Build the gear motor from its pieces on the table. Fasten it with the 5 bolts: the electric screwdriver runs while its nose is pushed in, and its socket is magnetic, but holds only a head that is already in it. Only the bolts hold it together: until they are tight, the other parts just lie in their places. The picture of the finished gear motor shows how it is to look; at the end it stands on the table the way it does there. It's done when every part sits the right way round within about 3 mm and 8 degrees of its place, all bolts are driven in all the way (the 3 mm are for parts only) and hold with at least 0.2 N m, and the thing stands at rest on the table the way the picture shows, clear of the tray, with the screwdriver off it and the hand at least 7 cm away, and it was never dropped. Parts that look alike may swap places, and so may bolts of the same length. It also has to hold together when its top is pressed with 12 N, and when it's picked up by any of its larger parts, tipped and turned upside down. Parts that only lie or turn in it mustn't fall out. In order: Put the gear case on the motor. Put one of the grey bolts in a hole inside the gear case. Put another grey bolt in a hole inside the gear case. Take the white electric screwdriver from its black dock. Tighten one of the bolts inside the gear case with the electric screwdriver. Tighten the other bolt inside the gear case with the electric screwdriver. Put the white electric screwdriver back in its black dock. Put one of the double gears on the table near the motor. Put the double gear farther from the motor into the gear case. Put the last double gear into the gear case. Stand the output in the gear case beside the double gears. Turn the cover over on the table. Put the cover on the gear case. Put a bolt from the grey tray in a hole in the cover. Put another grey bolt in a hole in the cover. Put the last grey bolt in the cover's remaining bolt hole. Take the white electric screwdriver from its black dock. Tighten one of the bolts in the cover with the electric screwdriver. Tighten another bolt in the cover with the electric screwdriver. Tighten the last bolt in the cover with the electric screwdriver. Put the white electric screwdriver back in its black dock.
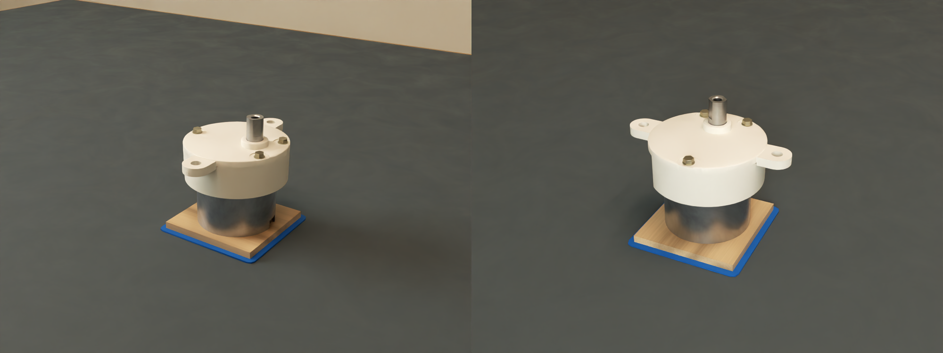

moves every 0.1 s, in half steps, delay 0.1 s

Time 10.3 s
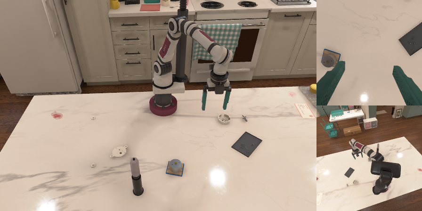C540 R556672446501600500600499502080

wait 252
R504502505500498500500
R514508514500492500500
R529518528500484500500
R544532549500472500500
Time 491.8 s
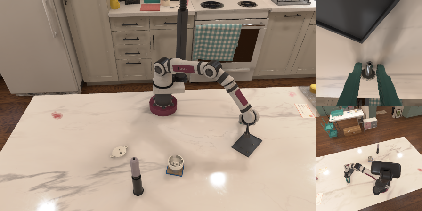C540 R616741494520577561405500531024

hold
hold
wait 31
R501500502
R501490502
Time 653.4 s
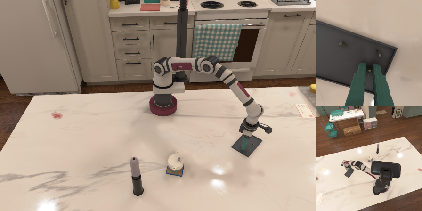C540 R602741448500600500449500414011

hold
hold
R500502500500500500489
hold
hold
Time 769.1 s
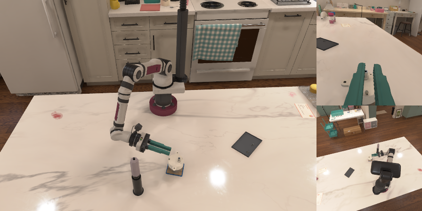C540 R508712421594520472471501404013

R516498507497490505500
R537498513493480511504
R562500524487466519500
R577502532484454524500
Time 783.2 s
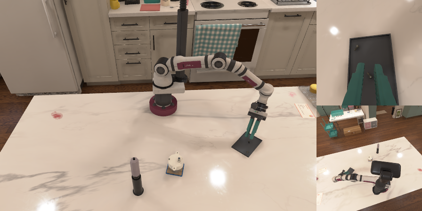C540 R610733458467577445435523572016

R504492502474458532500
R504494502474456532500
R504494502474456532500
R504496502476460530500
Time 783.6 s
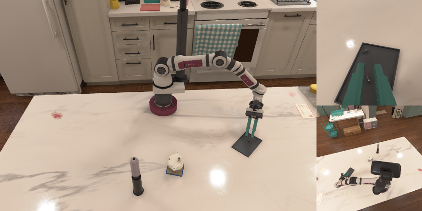C540 R610731458472557423412516545016

R507502502479464528500
R507508502484470524500
R504514502489482515500
R503516503495492507500
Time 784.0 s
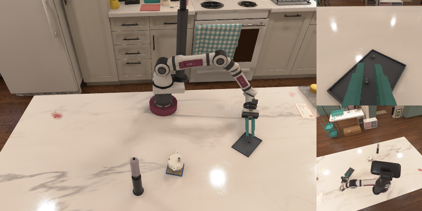C540 R612731458484541410402502519016

R501512502
hold
hold
hold
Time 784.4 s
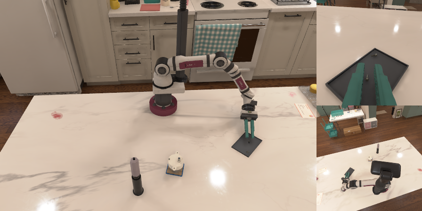C540 R612734459486538409401499515016

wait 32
R500500500500500500495
R501510502
R503526503500502500500
R503532503500502500505
R500526500
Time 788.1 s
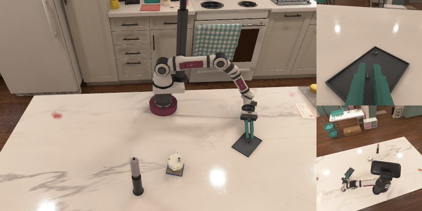C540 R612736459485538409401499516011

R499518498
R500510497
R500506497
hold
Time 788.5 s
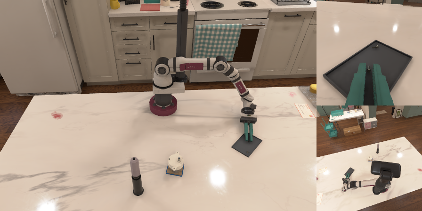C540 R612740459485538409401499516011

hold
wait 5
R500504500500500500489
hold
hold
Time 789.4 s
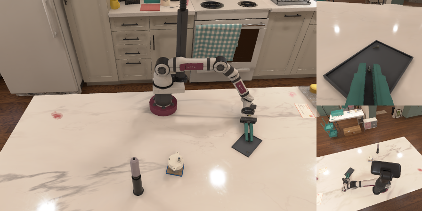C540 R612740459485538409401500516011

hold
hold
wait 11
R500494500
R499484498502502499500
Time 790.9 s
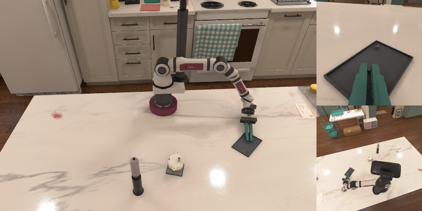C540 R612740459485537408401500516006

R491468495502508493500
R481456490502516483500
R464456485503526472500
R453462482502534465500
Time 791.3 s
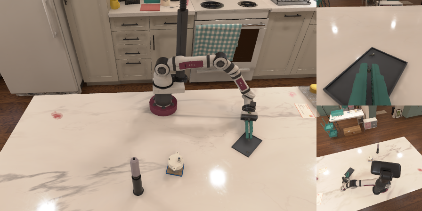C540 R610733457482540410403508523006

R445470481501540460500
R442478481501546457500
R442480483501548457500
R443478482498548457500
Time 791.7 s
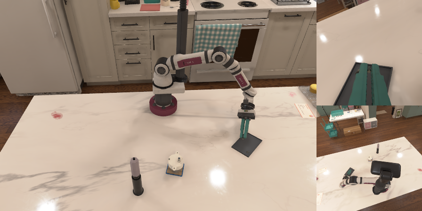C540 R599727453470548418419533549006

R448478481497548459500
R448480481494550458500
R448484481494552458500
R449484480494552461500
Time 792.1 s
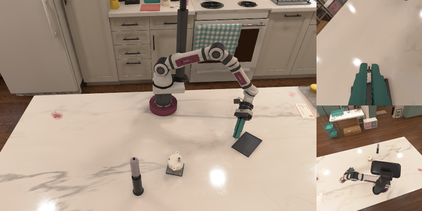C540 R588723450460557428453555569006

R451486479492550462500
R451486479491550464500
R451488481491552464500
R452488486489554465500
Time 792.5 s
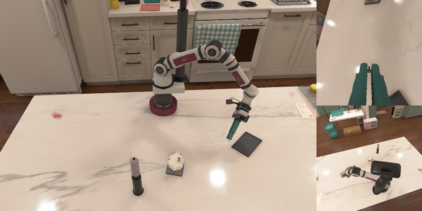C540 R578720445453566441497566575006

R452490486489552468500
R453490484489552468500
R453490484487554469500
R453490484487556469500
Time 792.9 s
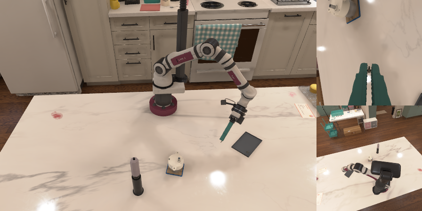C540 R569718442450573453540567563006

R454490486487556472500
R457492486487554472500
R459492485485554473500
R457494483487556475500
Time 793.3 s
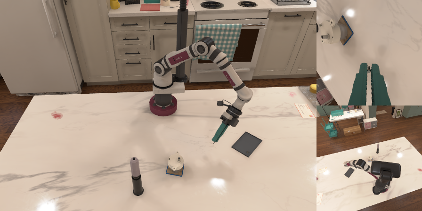C540 R559716439451580466573559535006

R457496483485558476500
R456496485485558476500
R457494486486558477500
R457492486486558477500
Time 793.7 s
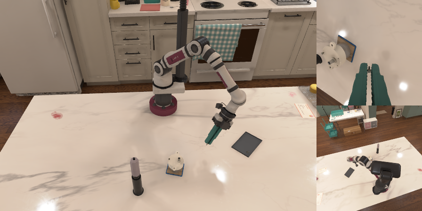C540 R551715435454586477589546495006

R459492485486558480500
R460494484486558480500
R462494485486558480500
R462496485485558482500
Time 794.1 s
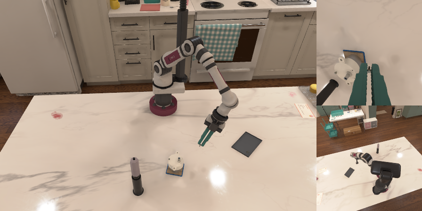C540 R542714432460591487584531455006

R462498482486558483500
R462498480489560483500
R461498478489560483500
R462500480487560485500
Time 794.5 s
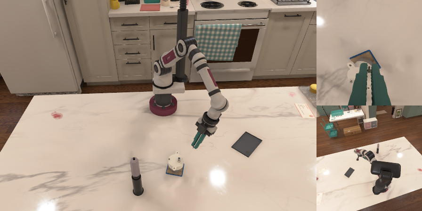C540 R534713428468595495560516422006

R463500481487560485500
R463498481488558486500
R466502481490552488500
R472512485492544491500
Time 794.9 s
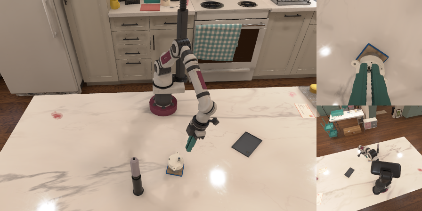C540 R527713424477597498524504403006

R480524488494532492500
R486532493496520495500
R492530496499510498500
R496522498
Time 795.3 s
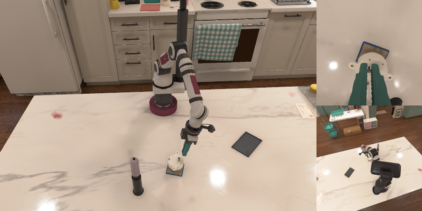C540 R523718422481598500503500400006

R499512498
hold
hold
hold
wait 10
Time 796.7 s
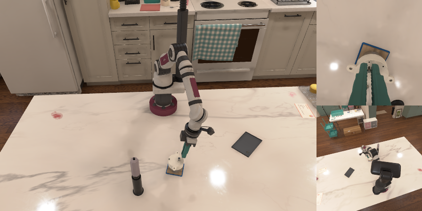C540 R522720422481598500503500400006

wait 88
R501502502
R501506502
R501510502
R500510500
R500510500
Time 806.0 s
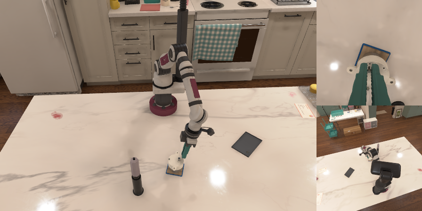C540 R523722422481598500503500400006

R500508500
R498506501
R500506500
R500506500
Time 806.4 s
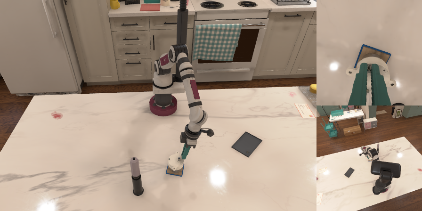C540 R523723422481598500503500400006

R501506502
R500506503
hold
hold
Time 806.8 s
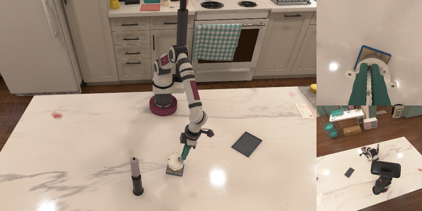C540 R523725422481598499503500400006

hold
hold
hold
hold
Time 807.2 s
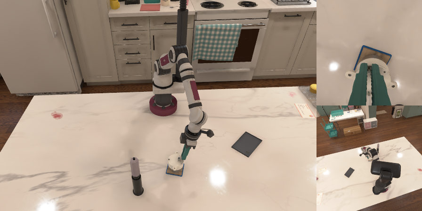C540 R523725422481598499503500400006

hold
hold
R500502500
hold
hold
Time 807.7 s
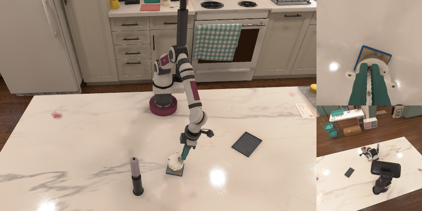C540 R523725422481598500503500400006

hold
hold
hold
hold
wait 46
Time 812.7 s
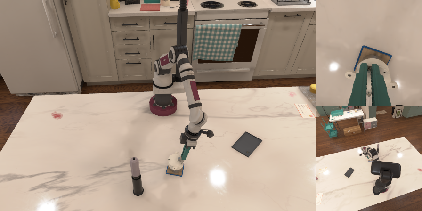C540 R523725422481598500503500400006

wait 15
R502500499
hold
hold
hold
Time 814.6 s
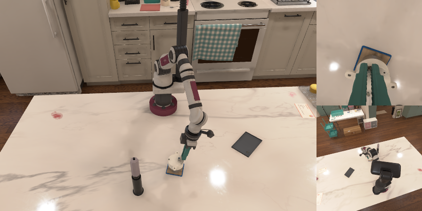C540 R523725422481598500503500400006

hold
hold
hold
hold
